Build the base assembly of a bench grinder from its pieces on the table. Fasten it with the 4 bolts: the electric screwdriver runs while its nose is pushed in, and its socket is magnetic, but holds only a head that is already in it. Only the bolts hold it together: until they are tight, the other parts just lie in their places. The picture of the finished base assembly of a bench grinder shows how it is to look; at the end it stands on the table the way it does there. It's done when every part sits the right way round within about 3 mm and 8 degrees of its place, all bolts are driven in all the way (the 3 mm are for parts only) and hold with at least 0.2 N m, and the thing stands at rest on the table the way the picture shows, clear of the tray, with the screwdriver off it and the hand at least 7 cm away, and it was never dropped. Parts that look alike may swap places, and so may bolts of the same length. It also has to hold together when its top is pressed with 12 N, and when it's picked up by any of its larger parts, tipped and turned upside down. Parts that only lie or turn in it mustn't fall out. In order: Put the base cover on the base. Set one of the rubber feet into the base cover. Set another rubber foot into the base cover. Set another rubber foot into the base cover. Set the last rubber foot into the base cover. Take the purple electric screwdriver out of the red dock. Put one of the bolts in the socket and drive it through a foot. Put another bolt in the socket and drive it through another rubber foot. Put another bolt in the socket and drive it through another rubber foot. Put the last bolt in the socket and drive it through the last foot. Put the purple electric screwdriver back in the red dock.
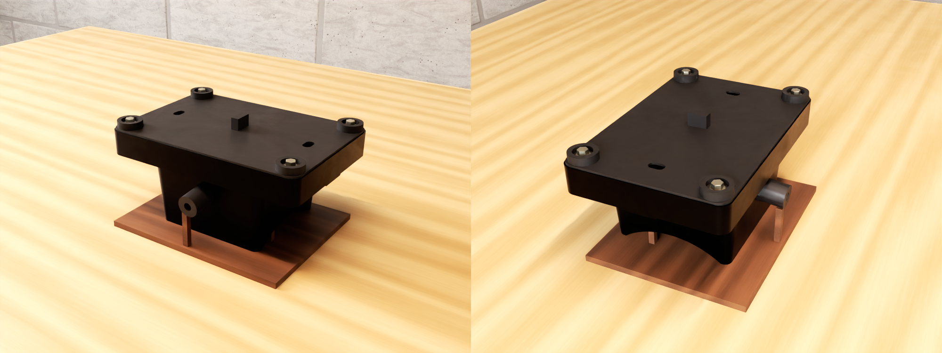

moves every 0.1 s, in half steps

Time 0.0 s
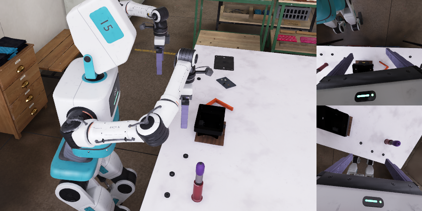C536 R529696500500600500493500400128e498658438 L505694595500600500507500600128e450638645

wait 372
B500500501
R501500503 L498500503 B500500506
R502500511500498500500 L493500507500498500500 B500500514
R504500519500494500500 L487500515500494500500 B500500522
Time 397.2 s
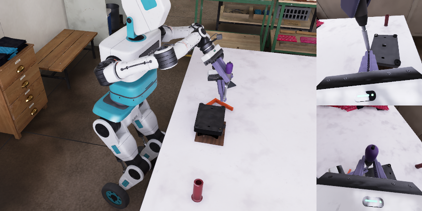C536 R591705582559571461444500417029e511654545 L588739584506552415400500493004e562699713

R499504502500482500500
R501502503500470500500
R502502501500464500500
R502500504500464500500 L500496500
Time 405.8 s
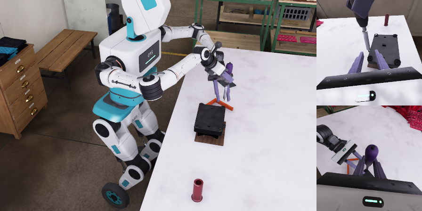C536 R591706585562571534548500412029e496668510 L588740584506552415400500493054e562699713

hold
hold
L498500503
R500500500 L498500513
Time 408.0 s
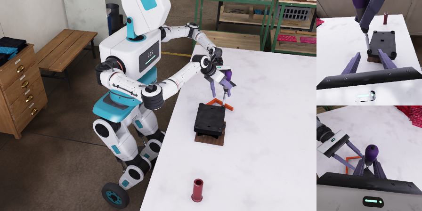C536 R592716585563570534548500412029e497678509 L588739595506552415400500493070e555701721

hold
hold
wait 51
R499502502
R499506502
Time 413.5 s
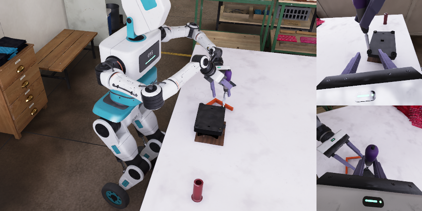C536 R591716585563570534547500412029e497678509 L588739594506552415400500493070e555701721

R499506502
R498504499
R498504499
R500504500
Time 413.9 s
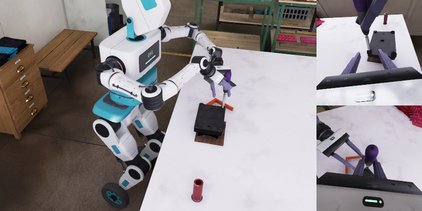C536 R591717585563570534548500412029e497679509 L588739594506552415400500493070e555701721

R500504500
R500504500
R500504500
R500504500
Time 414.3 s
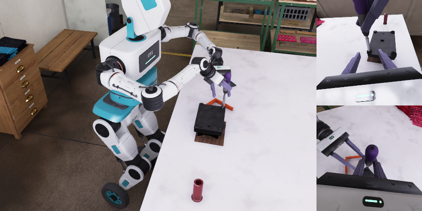C536 R591719585563570534548500412029e497680509 L588739594506552415400500493070e555701721

R498504499
R498502499
R500500500
hold
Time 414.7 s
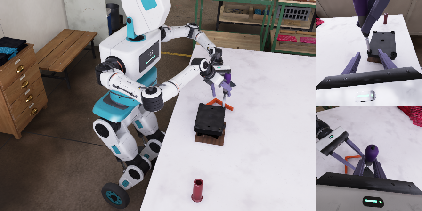C536 R591720585563570534548500412029e497680509 L588739594506552415400500493070e555701721

hold
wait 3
Re502512501
hold
hold
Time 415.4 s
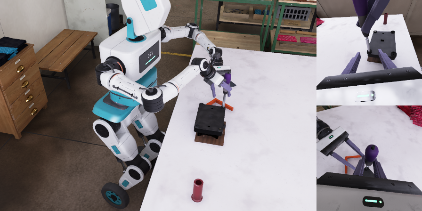C536 R591720585563570534547500412029e497682509 L588740594506552415400500493070e555702721

R500500500
R498506499
R500512500
R500516500
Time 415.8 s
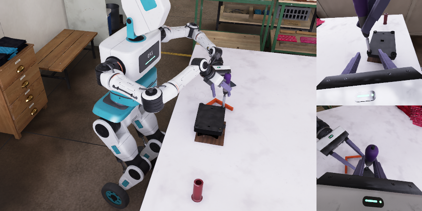C536 R591720585563570534548500412029e497682509 L588739594506552415400500493070e555702721

R500518500
hold
R502514501
R502514501
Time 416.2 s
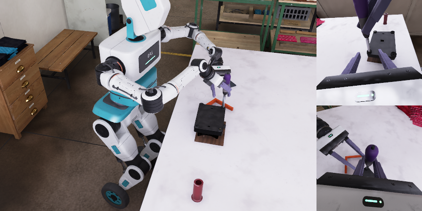C536 R591721585563570534548499412029e497683509 L588739594506552415400500493070e555702721

hold
R500516500
hold
hold
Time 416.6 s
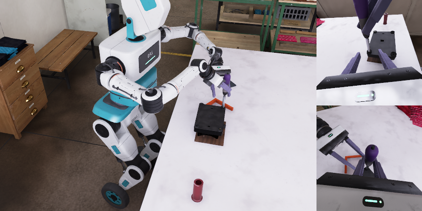C536 R591721585563570533548499412029e497683509 L588739594506552415400500493070e555702721

hold
R503516499
hold
hold
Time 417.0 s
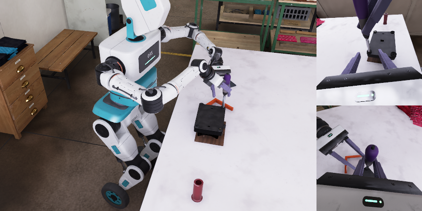C536 R591721585563570534548499412029e497683509 L587739594506552415400500493070e555702721

R502516501
hold
hold
hold
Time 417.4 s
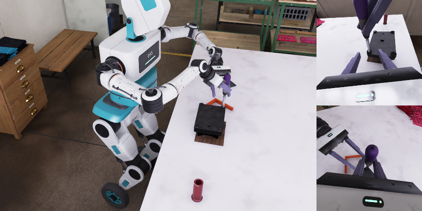C536 R591721585563570534548499412029e497683509 L588739594506552415400500493070e555702721

R502516501
hold
hold
hold
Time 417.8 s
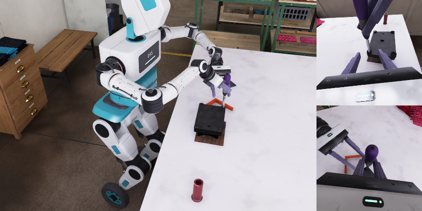C536 R591722585563570533548499412029e497683509 L588739594506552415400500493070e555702721

R500516500
hold
hold
R502516501
